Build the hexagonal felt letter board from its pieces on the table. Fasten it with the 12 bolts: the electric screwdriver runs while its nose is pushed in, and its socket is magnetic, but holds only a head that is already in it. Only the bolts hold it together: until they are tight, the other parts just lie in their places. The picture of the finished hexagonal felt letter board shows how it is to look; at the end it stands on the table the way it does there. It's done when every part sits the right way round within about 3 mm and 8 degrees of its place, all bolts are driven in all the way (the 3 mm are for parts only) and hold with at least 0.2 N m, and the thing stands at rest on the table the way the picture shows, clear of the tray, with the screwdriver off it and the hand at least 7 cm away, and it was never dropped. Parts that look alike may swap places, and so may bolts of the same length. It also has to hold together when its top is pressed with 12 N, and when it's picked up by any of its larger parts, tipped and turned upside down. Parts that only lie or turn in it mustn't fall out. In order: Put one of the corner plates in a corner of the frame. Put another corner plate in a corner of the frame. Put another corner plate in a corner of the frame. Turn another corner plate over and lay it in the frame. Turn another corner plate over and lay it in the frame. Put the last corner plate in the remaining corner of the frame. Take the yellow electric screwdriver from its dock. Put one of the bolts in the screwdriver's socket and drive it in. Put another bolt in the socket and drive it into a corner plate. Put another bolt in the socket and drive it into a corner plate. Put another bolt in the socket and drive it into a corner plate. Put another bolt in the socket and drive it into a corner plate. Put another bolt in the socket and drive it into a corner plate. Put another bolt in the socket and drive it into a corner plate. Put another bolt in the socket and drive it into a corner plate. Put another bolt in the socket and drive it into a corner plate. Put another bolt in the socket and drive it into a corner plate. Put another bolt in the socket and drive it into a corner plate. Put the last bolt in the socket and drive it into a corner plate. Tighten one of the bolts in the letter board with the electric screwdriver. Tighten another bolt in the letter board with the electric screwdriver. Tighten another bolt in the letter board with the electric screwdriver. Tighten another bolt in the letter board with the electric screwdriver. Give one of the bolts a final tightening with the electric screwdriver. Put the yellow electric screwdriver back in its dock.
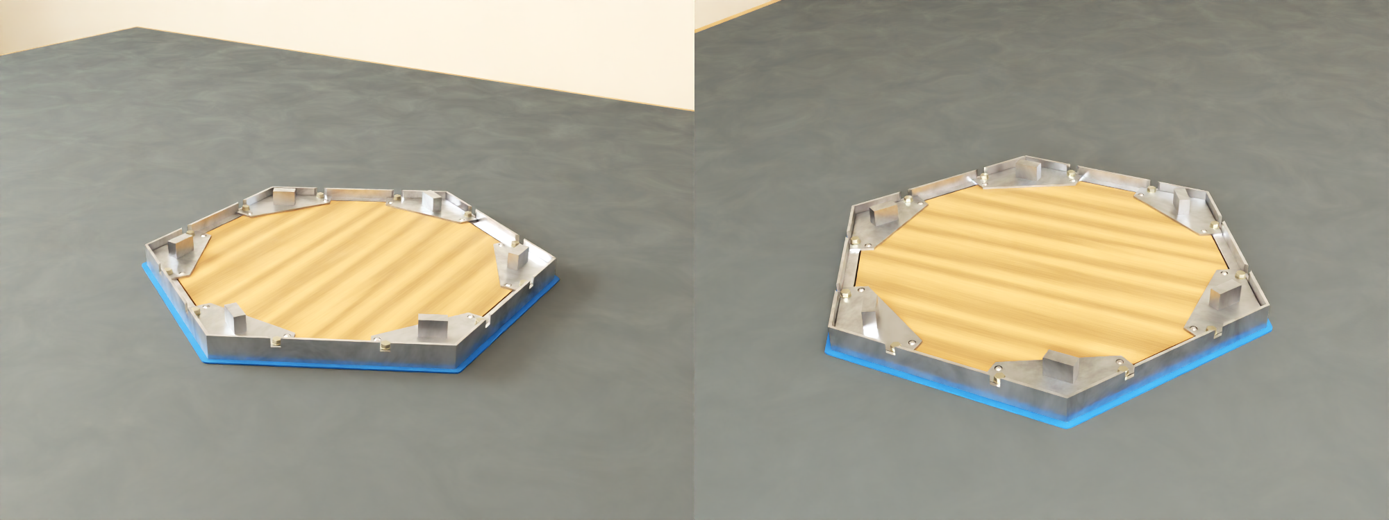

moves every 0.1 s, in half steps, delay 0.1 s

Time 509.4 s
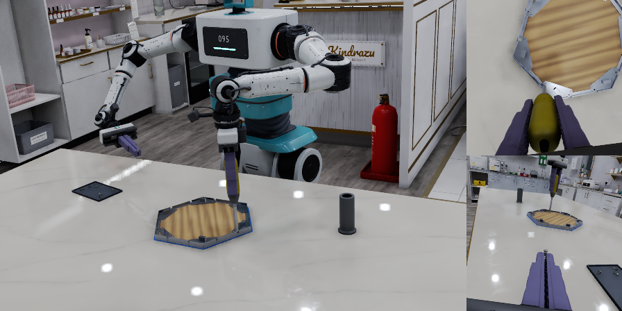C519 R403656727556524421419500442002e394584823 L483640595502600500503500600034e556575623

L500500500
R500500500
hold
hold
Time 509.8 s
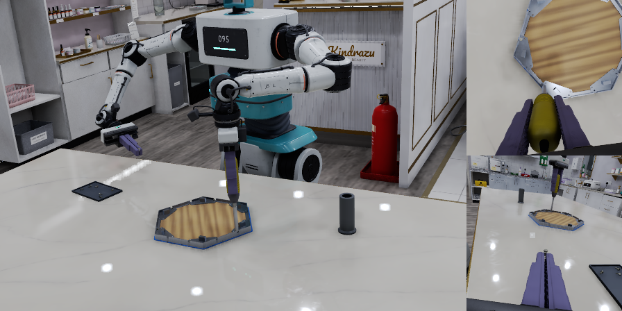C519 R404656728557524421419500442002e394583823 L483640595502600500502500600034e556574623

L499506501
L499516501
hold
L497506500
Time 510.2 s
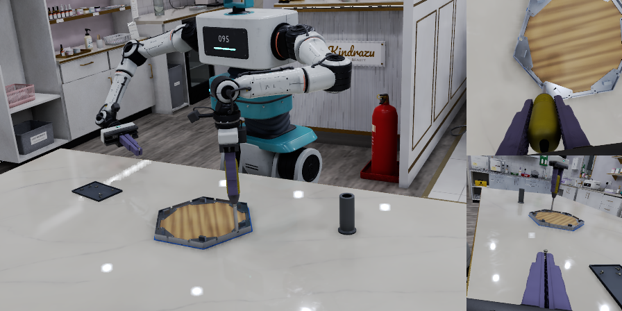C519 R404656728557524421419500442002e394583824 L483641595502600499502501600034e556575623

L499500499
L500496500501500501500
L500496500
hold
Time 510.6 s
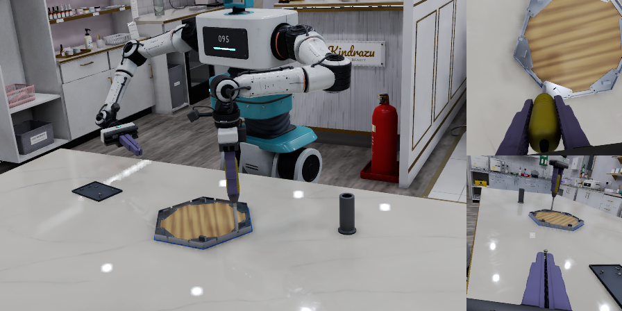C519 R404657728557524421419500442002e394583824 L483640595502600500502500600034e556575623

hold
hold
hold
L499500501
